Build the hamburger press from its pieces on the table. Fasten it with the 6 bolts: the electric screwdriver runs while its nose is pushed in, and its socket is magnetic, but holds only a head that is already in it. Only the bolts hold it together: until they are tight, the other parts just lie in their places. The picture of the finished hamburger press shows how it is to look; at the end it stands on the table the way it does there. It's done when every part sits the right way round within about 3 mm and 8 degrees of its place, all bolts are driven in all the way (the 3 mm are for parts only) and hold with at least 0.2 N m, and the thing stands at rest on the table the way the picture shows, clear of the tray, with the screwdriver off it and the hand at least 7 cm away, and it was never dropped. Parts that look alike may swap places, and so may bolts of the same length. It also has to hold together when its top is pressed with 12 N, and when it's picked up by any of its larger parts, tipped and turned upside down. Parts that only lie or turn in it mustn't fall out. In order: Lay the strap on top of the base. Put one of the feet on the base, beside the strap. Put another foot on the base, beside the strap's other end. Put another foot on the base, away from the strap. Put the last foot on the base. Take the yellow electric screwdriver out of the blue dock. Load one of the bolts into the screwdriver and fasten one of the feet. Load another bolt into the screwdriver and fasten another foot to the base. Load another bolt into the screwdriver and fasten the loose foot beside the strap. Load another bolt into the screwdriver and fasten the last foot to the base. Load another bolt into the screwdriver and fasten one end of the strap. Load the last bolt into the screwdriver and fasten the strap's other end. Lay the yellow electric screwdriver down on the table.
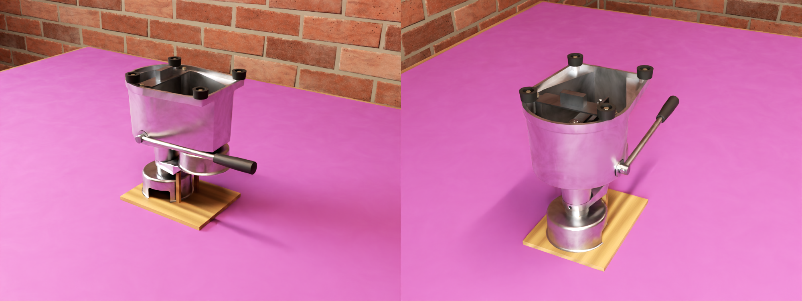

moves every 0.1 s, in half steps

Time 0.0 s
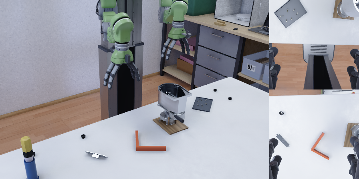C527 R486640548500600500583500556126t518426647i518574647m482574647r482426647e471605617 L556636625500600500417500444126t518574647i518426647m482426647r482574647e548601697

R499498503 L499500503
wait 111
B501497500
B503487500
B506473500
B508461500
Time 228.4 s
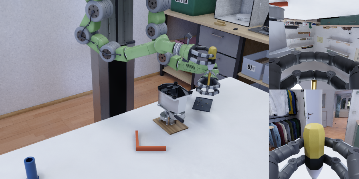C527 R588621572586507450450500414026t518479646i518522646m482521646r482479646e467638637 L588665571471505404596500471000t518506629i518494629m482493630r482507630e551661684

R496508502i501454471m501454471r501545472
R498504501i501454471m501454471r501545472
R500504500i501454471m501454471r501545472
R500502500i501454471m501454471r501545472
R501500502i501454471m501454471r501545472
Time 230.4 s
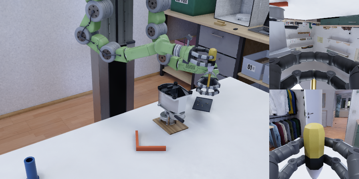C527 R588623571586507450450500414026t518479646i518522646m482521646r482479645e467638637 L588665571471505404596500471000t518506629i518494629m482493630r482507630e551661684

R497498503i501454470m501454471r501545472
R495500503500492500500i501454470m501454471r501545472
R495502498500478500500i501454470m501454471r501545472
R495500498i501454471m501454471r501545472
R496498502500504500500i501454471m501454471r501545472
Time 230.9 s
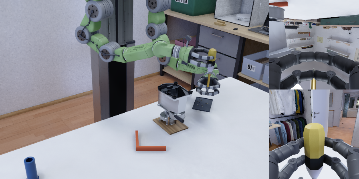C527 R587623571590507458458500409026t519479646i518522646m482521646r482479646e467638636 L588665571471505404596500471000t518506629i518494629m482493630r482507630e551661684

R501498506500524500500i501454470m501454471r501545472e506502508
R502498510500534500500i501454470m501454471r501545472
R500496509499530498500i501454471m501454471r501545472e520524504
R497496503499504498500i501454471m501454471r501545472 Le502490499
R495498498500482500500i501454471m501454471r501545472e491500495
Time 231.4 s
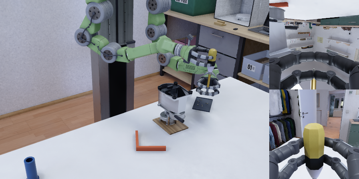C527 R588623572583507445445500417026t518479646i518522646m482521646r482479646e468640638 L588665572471505404596501471000t518506629i518494629m482493630r482507630e551663685

R494492496499482498500i501454471m501454471r501545472 Le502486499
Ri501454471m501454471r501545472
Ri501454471m501454471r501545472 L498494501
Ri501454471m501454471r501545472
Ri501454471m501454471r501545472
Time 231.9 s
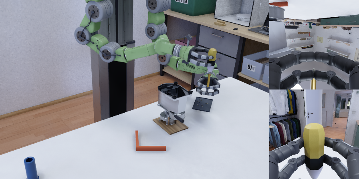C527 R588623572586507450450500414026t518479646i518522646m482521646r482479645e467639637 L588665572471505404596500471000t518506629i518494629m482493630r482507630e551661684

R496496502i501454471m501454471r501545472
Ri501454471m501454471r501545472
Ri501454471m501454471r501545472
Ri501454471m501454471r501545472
Ri501454471m501454471r501545472
Ri501454471m501454471r501545472
Ri501454471m501454471r501545472
Ri501454471m501454471r501545472
Ri501454471m501454471r501545472 Lt500496498i500506497m500507496r500494496
Ri501454471m501454471r501545472 Lt500497498i500504497m500505497r500495497
Ri501454471m501454471r501545472 L498500501t500498499i500503498m500504498r500496498
Ri501454471m501454471r501545472 L498504501i500503499m500503498r500497498
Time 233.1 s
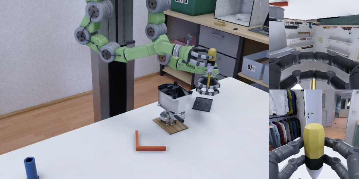C527 R588623572586507450450500414026t518479646i518522646m482521646r482479646e467639637 L588665571471505404596500471000t518506630i518494629m482493630r482507630e551661684

Ri501454471m501454471r501545472 L499510503i500502499
Ri501454471m501454471r501545472 L499516503t500499499m500502499r500498499
Ri501454471m501454471r501545472 L498522501i500502499
Ri501454470m501454471r501545472 L496526502
Ri501454470m501454471r501545472 L496520502
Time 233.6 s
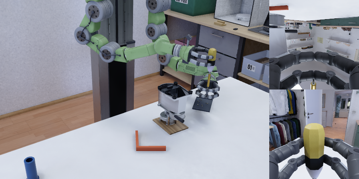C527 R588623572586507450450500414026t518479646i518522646m482521646r482479646e467639637 L588670572471505404596500471000t518506630i518494630m482494629r482506629e551661684

Ri501454471m501454471r501545472 L498508501
Ri501454471m501454471r501545472
Ri501454471m501454471r501545472
Ri501454471m501454471r501545472 Lt500498500
Ri501454471m501454471r501545472
Ri501454471m501454471r501545472
Ri501454471m501454471r501545472 Lt500498499
Ri501454471m501454471r501545472
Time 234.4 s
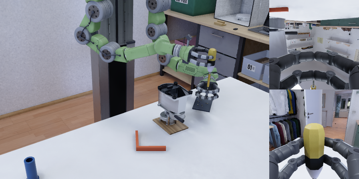C527 R588623572586507450450500414026t518479646i518522646m482521646r482479646e467639637 L588671571471505404596500471000t518506631i518493630m482494629r482506629e551661684

Ri501454471m501454471r501545472
Ri501454471m501454471r501545472
Ri501454471m501454471r501545472
Ri501454471m501454471r501545472
Ri501454471m501454471r501545472
Ri501454471m501454471r501545472
Ri501454471m501454471r501545472
Ri501454471m501454471r501545472
Ri501454471m501454471r501545472
Ri501454471m501454471r501545472
Ri501454471m501454471r501545472
Ri501454471m501454471r501545472
Ri501454471m501454471r501545472
Ri501454471m501454471r501545472
Ri501454471m501454471r501545472
Ri501454471m501454471r501545472
Ri501454471m501454471r501545472
Ri501454471m501454471r501545472
